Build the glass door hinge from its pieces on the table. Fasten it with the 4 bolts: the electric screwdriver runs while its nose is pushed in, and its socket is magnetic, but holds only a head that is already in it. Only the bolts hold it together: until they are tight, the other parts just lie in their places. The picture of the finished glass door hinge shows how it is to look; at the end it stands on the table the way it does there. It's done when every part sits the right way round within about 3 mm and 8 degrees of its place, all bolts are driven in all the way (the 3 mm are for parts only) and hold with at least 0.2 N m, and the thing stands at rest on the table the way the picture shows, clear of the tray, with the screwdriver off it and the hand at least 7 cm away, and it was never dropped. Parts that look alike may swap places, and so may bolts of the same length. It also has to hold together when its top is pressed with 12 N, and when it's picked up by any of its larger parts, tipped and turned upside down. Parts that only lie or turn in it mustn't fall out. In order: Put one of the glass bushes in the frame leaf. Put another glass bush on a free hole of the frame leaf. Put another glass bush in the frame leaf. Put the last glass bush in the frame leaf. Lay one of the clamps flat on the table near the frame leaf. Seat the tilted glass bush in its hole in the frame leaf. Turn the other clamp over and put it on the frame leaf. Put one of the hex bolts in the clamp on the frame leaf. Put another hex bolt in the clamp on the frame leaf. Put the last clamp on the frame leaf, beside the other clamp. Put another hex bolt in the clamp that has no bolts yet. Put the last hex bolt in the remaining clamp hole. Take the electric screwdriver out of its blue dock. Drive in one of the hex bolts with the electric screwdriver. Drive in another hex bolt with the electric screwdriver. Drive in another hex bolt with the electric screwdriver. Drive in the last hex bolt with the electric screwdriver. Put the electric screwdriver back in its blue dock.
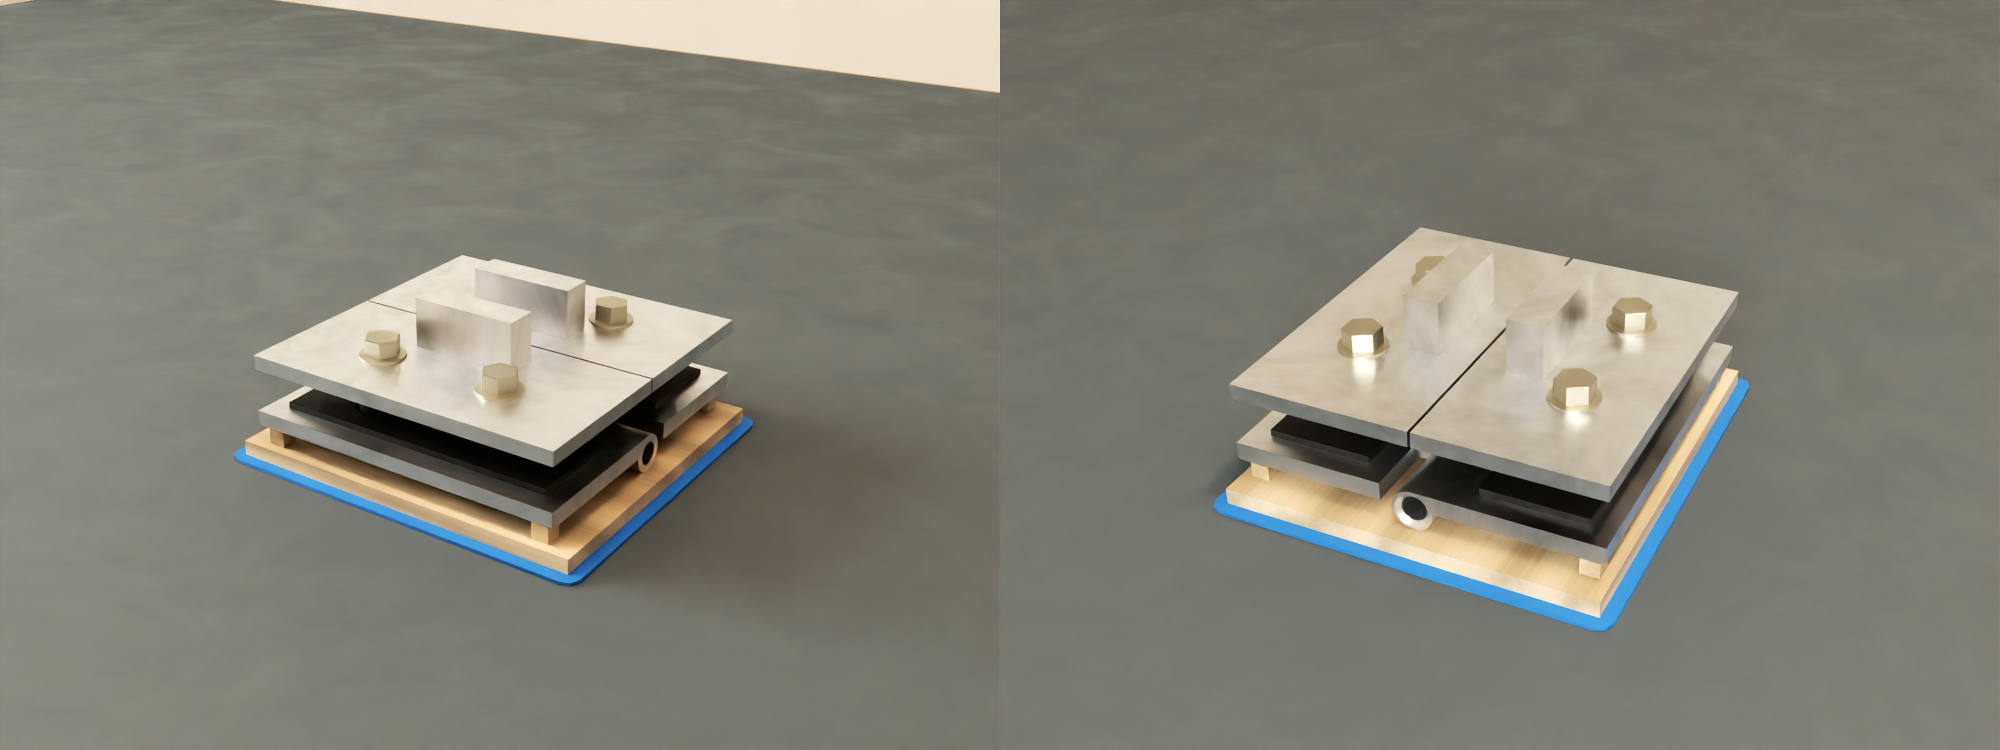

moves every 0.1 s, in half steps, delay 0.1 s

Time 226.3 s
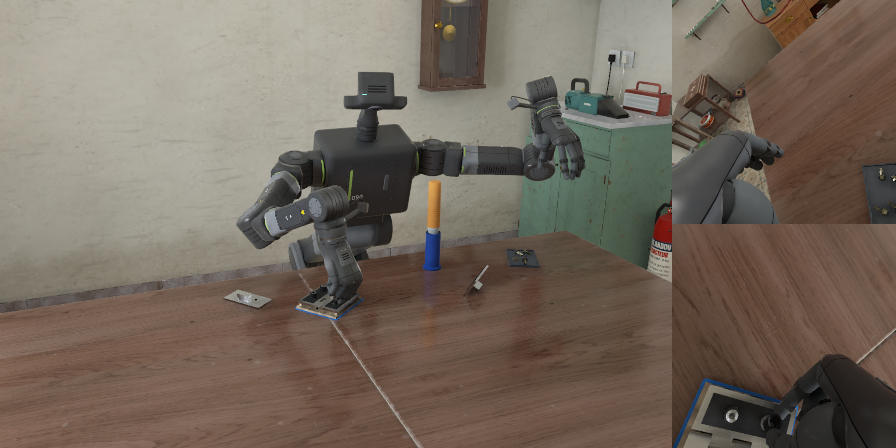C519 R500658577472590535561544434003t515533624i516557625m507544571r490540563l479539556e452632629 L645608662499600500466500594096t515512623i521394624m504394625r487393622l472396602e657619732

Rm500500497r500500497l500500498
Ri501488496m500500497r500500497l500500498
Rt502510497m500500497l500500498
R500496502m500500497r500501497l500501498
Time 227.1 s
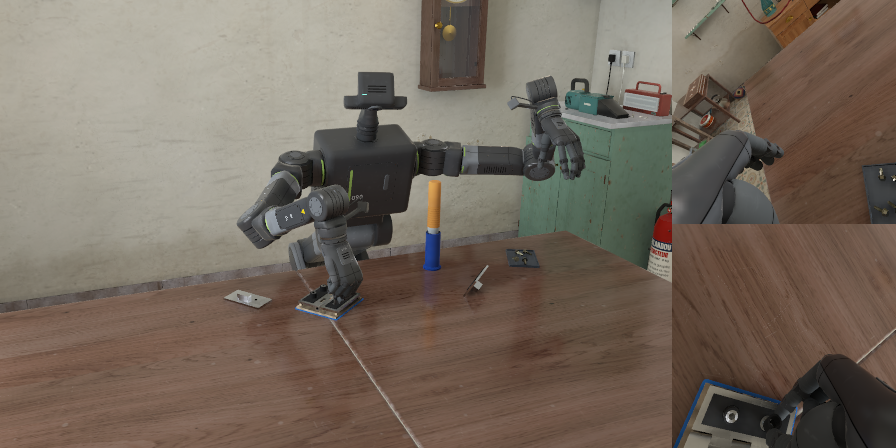C519 R500657577472590535561544434003t515532624i516557626m507544564r490541557l479541552e452632629 L645608662499600500466500594096t515512623i521394624m504394625r487393622l472396602e657619732

R498490502497498495500i502489496r500501499
R497490504491498493500r500501499
R495492505486496488500
R493494507482496483500r500501499
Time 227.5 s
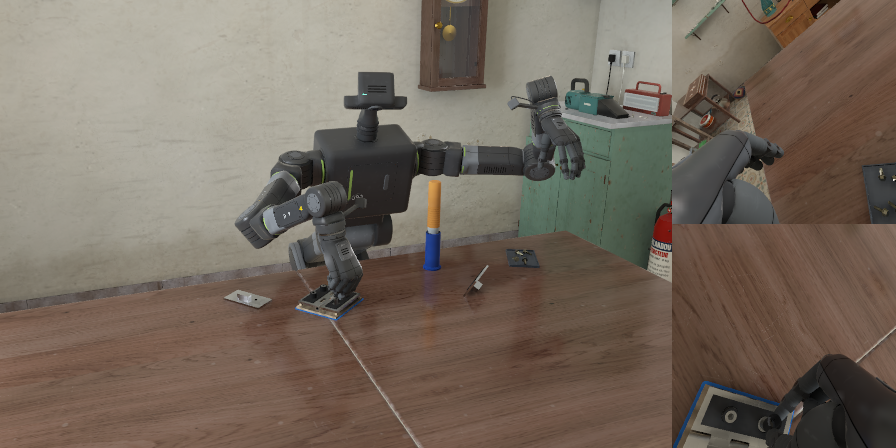C519 R500655577476593529564537433003t515532624i516557626m507545563r490542556l478542551e449633630 L646608662499600500466500594096t515512623i521394624m504394625r487393622l472396602e657619732

R491494509481496481500
R493496509479494479500
R493496509477494478500
R493496509479494479500
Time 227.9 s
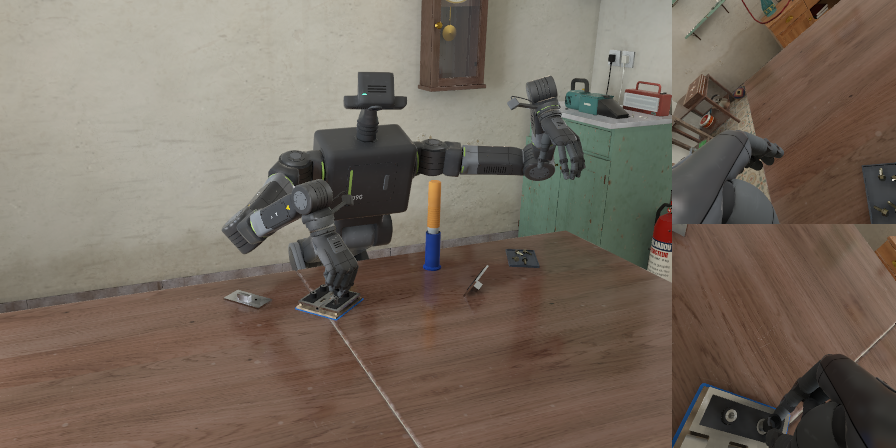C519 R500655578488598516570520431003t515532624i516557626m507545563r490543556l478542551e442637634 L645608662499600500466500594096t515512623i521394624m504394625r487393622l472396602e657619732

R491496509479496479500
R491498507479494477500
R491500507479494477500
R491498507479494477500
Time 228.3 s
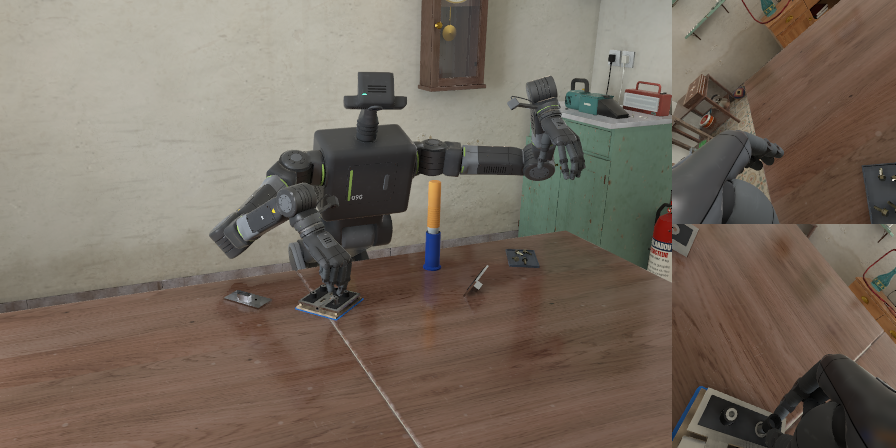C519 R499655578505600498574495433003t515532624i516557625m507545563r490543556l478542551e429644642 L645608662499600500466500594096t515512623i521394624m504394625r487393622l472396602e657619732

R493498507481496479500t502511497
R493498505484496483500
R495500503490498488500
hold
